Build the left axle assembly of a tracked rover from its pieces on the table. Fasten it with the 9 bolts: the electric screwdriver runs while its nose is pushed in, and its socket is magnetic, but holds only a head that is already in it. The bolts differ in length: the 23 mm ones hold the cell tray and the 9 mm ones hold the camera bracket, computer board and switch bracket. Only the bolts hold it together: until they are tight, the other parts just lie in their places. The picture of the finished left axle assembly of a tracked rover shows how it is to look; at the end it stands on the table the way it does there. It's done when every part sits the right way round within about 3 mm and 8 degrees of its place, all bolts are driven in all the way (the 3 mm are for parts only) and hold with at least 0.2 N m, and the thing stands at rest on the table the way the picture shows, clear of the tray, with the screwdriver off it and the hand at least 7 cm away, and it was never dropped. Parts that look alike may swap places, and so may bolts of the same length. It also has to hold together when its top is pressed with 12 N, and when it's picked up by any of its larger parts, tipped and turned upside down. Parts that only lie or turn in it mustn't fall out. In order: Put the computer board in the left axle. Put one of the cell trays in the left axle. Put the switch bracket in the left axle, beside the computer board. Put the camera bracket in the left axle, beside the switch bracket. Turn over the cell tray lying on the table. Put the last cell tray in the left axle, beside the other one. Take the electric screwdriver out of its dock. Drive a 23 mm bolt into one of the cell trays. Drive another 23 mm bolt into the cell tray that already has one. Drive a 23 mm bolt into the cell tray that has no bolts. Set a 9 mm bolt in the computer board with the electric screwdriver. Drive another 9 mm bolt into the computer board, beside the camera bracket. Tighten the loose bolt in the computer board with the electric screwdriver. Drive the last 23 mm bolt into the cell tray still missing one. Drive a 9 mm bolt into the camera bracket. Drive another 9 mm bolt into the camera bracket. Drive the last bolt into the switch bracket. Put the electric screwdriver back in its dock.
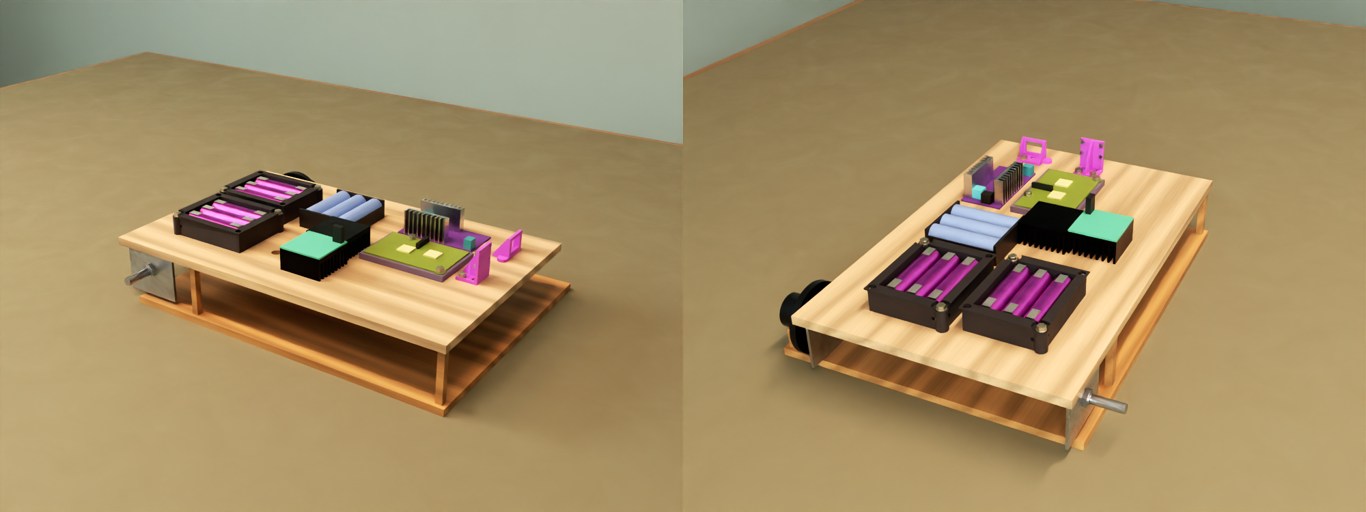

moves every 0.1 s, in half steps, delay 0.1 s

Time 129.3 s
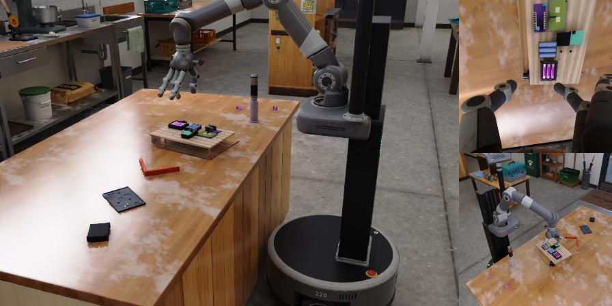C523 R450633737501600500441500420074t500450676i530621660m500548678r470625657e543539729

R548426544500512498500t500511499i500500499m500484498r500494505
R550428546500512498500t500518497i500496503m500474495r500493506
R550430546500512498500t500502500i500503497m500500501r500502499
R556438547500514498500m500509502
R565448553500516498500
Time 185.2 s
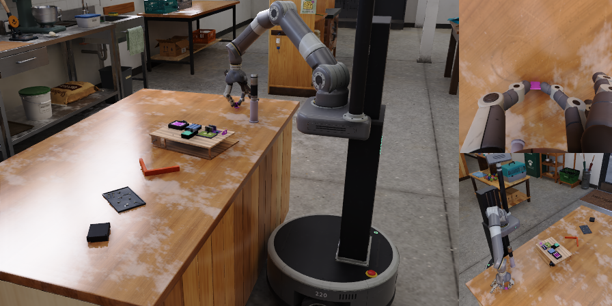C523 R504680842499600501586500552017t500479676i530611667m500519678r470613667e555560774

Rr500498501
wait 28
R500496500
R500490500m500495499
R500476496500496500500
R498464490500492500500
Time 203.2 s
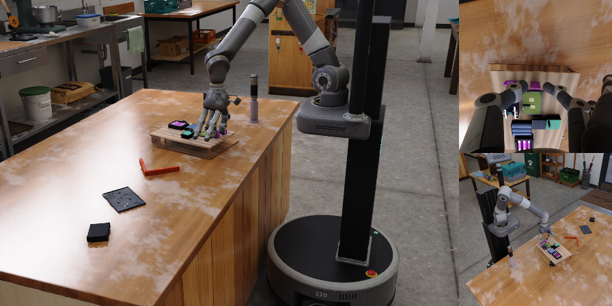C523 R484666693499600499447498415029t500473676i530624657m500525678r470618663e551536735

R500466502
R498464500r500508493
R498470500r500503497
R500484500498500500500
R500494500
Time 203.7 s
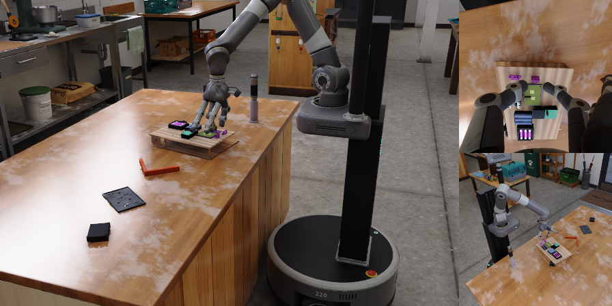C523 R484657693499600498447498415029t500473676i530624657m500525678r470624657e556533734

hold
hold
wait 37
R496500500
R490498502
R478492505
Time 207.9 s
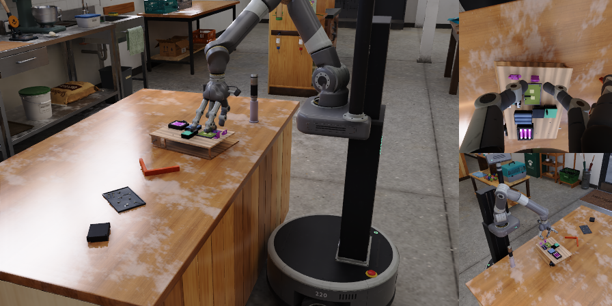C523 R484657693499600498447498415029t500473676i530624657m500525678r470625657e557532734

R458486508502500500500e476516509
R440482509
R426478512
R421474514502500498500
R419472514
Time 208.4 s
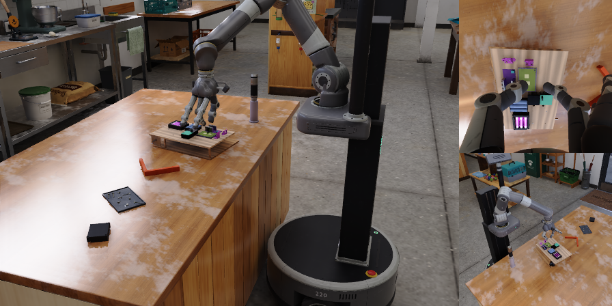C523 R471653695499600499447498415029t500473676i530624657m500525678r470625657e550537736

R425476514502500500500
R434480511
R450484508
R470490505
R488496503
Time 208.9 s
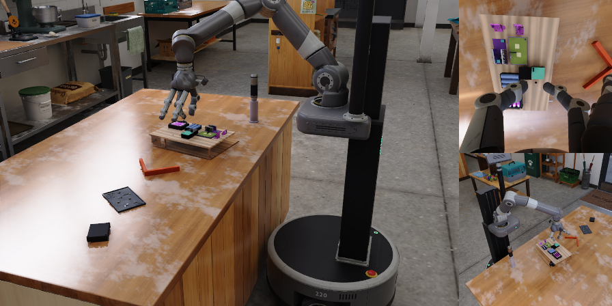C523 R452647699501600500447500415029t500473676i530624657m500525678r470625657e538545735

R496498502
hold
hold
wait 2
B500500501
R500500496 B500500505
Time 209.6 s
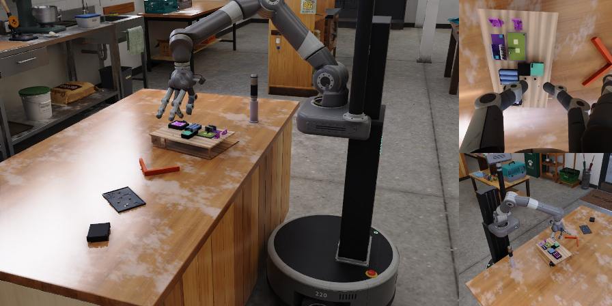C523 R450646699500600500447500415029t500473676i530624657m500525678r470625657e537546735

R501500486500498500500 B499500511
R501500474500496500500 B498500519
R502498468502494500500 B497500526
R502498466502494500500 B497500532
R504500468500494500500e492506494 B497500538
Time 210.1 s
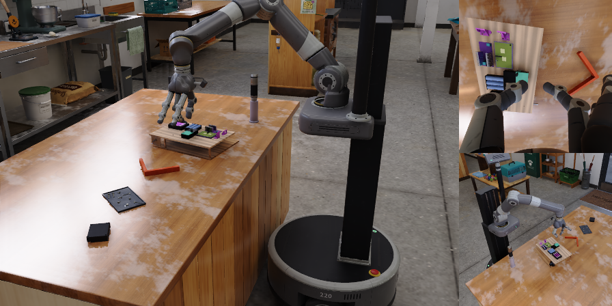C523 R452646683500600500456500410029t500473676i530624657m500525678r470625657e536546728

R505500470500494500500 B496500544
R507500470500494500500 B495500550
R509500470 B495500555
R509500472500496500500 B495500560
R509500476500494500500 B494500564
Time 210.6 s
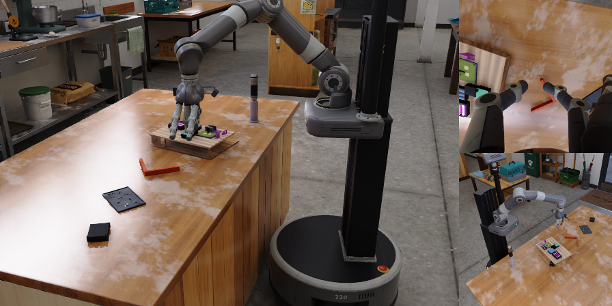C523 R464646644500600500478500402029t500473676i530624657m500525678r470625657e533547711

R511500477 B494500569
R511500479500496500500 B494500573
R509500482500496500500 B493499576
R509500486 B492499578
R511498487498498500500 B492499580
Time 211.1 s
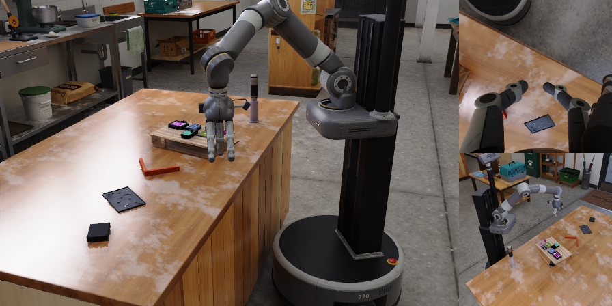C523 R493647600501600501509501400029t500473676i530624657m500525678r470625657e537547685

R508498492498496500500 B493499581
R506500494 B493499583
R506500496 B493499583
R506498498 B492499583
B492499582
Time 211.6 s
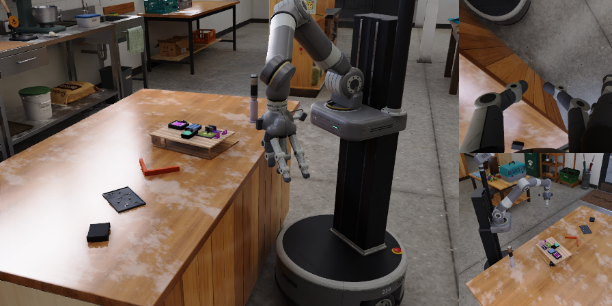C523 R537646566500600500542500409029t500473676i530624657m500525678r470625657e551547661

R498500502 B493499581
R496500502 B493499579
R492500502 B493499577
R490498504500502500500 B493499574
R486500505 B494499571
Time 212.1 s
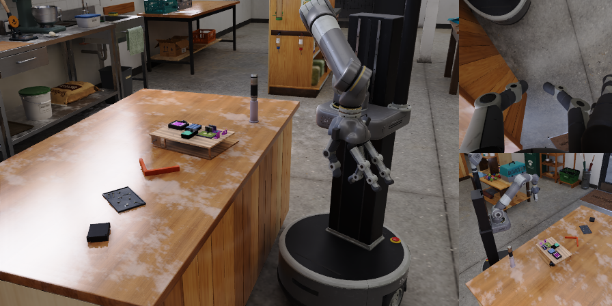C523 R585646549500600500567500426029t500473676i530624657m500525678r470625657e570547644

R484500505500502500500 B494499567
R482500505500504500500 B494499563
R480500505500504500500 B495499557
R474500503500504500500 B496500552
R470500501500504500500 B496500547
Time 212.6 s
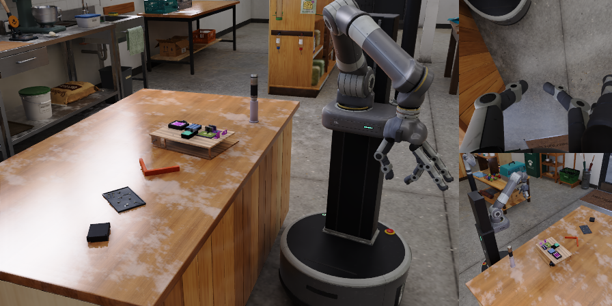C523 R621646546500600501581500442029t500473676i530624657m500525678r470625657e588547636

R472500501500504500500 B496500542
R474500501500506500500 B497500535
R470500499500506500500 B498500529
R468500500500506500500 B498500523
R468498500500506500500 B499500516
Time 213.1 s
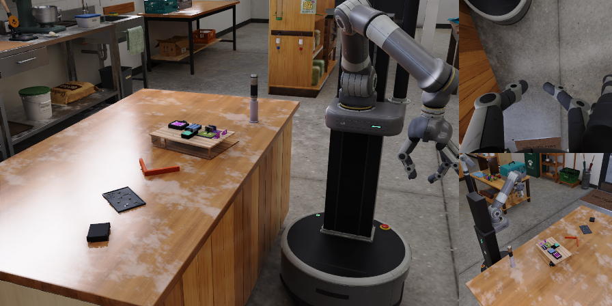C523 R636646548500600501586501449029t500473676i530624657m500525678r470625657e598546634

R468498500500506500500 B499500509
R464500500500506500500
R468500502500504500500e480502507
R478500499500504500500
R486502499
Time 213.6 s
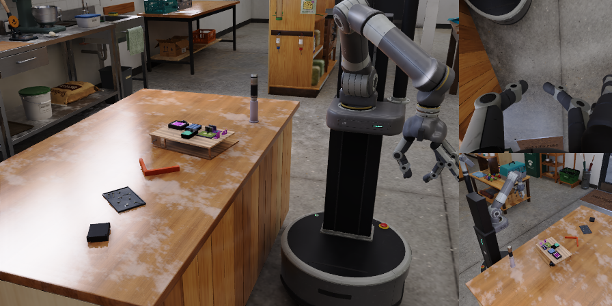C523 R632646548500600500585500447029t500473676i530624657m500525678r470625657e597546635

R496500500
hold
hold
hold
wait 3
B502500500
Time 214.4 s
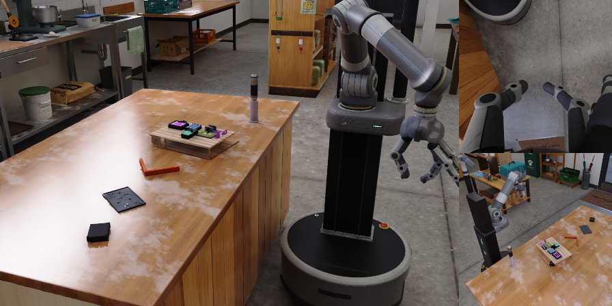C523 R631646548500600501584501446029t500473676i530624657m500525678r470625657e596546635

B507500500
B515500501
R500502498 B525500502
R502502498 B533500502
B541500502
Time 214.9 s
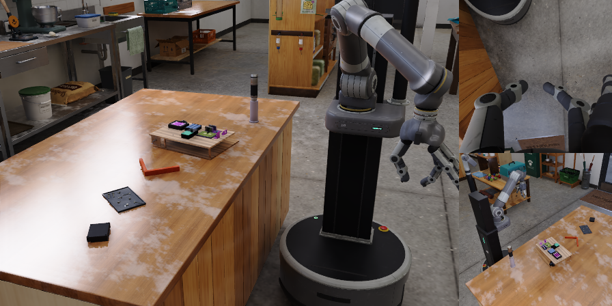C523 R628646540500600500584501446029t500473676i530624657m500525678r470625657e594546629

R502500500 B548500503
R502500498 B553500503
B559500502
B563500502
B566500502
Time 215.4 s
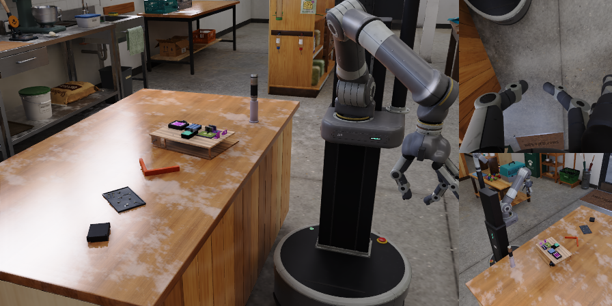C523 R620646513500600500584501447029t500473676i530624657m500525678r470625657e585546603

B568500502
B569500502
B569501503
B568501503
B565500500
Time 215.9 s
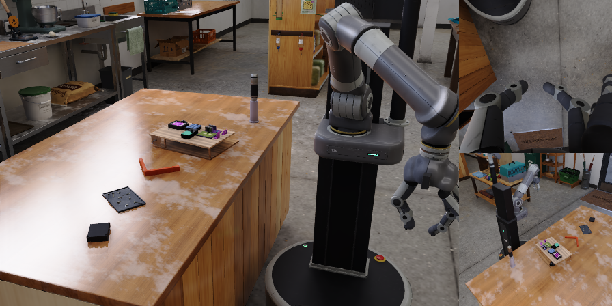C523 R610646477500600501585501448029t500473676i530624657m500525678r470625657e574546568

R494500502 B561500499
B556500501
R502498500 B550500502
B544500501
B537500501
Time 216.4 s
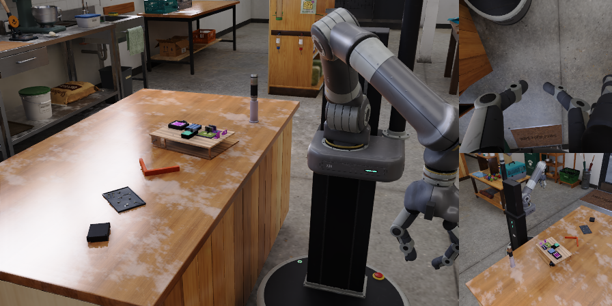C523 R599646448500600501585501448029t500473676i530624657m500525678r470625657e563546537

B529500501
B520500501
R500500502 B511500500
R498500502
hold
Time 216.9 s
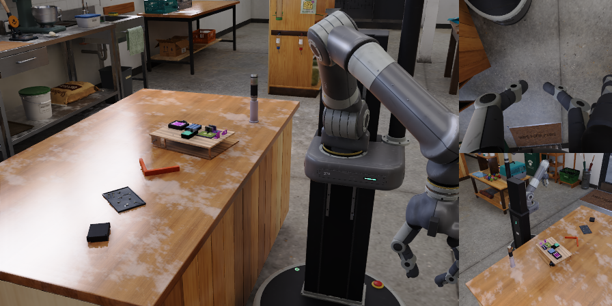C523 R596647437500600501585501448029t500473676i530624657m500525678r470625657e559546523

R498498502
hold
hold
hold
hold
hold
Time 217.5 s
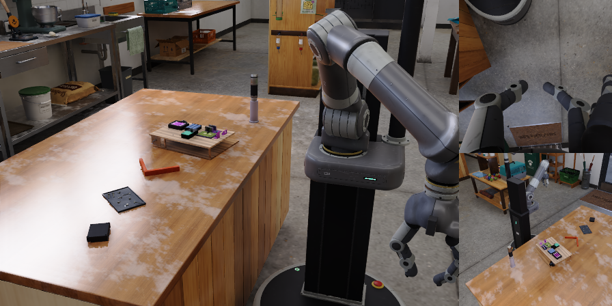C523 R595646437500600501585501448029t500473676i530624657m500525678r470625657e559546524

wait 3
B500500499
R496500500 B500500495
R486500501500502500500 B501500489
R476500499500504500500 B502500482
R470500499500506500500 B502500475
R466500502500506500500 B502500469
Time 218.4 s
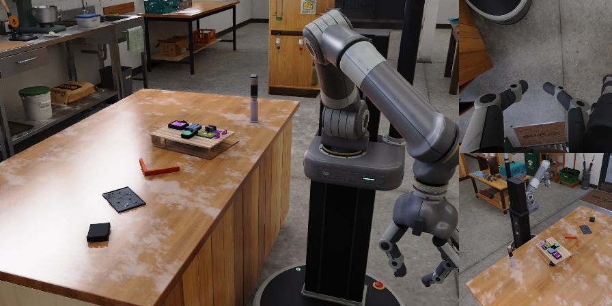C523 R588646437499600501583501444029t500473676i530624657m500525678r470625657e556546525

R466498504500506500500 B503500463
R468500504500506500500 B504500457
R468500504500506500500 B504500451
R470500505500506498500 B504500446
R472500507 B504500441
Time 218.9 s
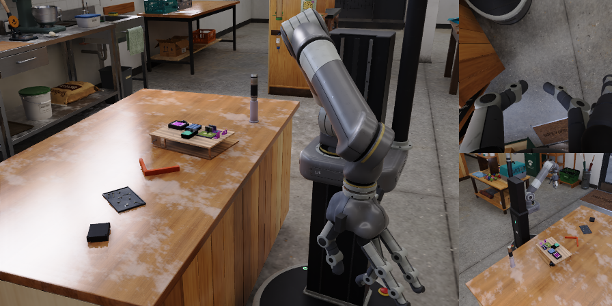C523 R554646439499600501570501428029t500473676i530624657m500525678r470625657e542545532

R474500507500504500500 B505500436
R476500509500504500500 B506500432
R478500509500504500500 B506500428
R480500509500504500500 B506500425
R484498509500504500500 B506499423
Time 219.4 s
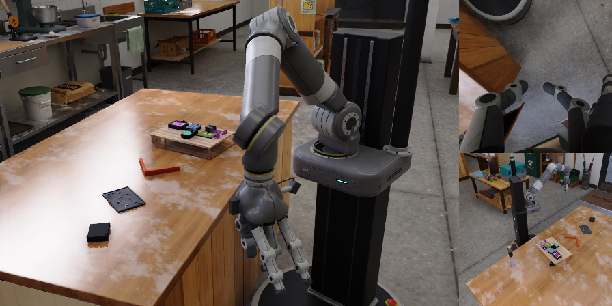C523 R508646454500600501546501411029t500473676i530624657m500525678r470625657e524545546

R488500509 B506499421
R490500508500502500500 B506499419
R492500508 B506499417
R494500508500502500500 B507499416
R496500506 B507499416
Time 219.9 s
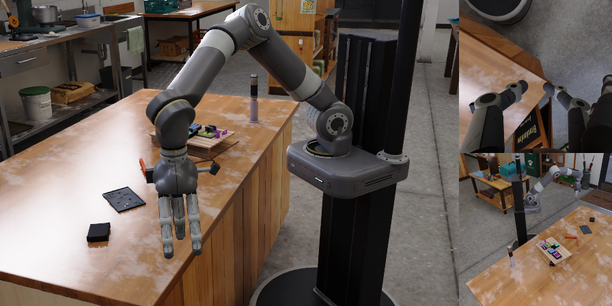C523 R463646486501600501514501401029t500473676i530624657m500525678r470625657e509545567

B506499417
B506499418
R504498498 B506499420
R502500494 B506499421
R504500492500498502500 B506499424
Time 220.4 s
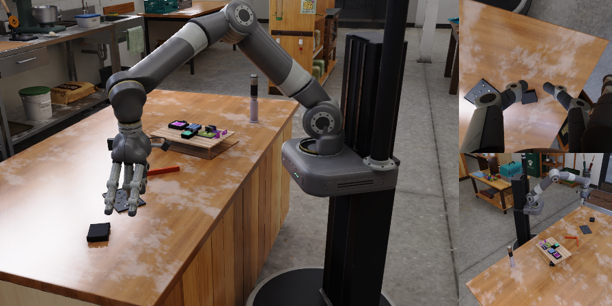C523 R432646529501600500482501402029t500473676i530624657m500525678r470625657e502545592

R504500492 B506499426
R503500488500498500500 B506499430
R503498484500498500500 B505499434
R505500480500496500500 B504499439
R505500478500496500500 B504499443
